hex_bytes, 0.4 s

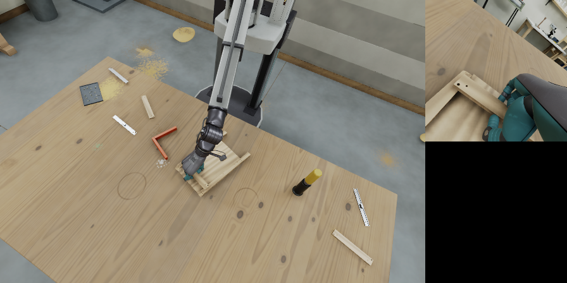R -11 936 416, 6 100 1, -75 5 -66, 5, tips 18 29 104, 18 67 105, 7 33 76, -8 29 68, -16 31 61. Base. Camera 943, 6 84 54, 100 -7 0

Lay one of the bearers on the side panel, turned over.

80781A7FE800800800FF68008008008027ED7F9800800800800800800800800800800800800
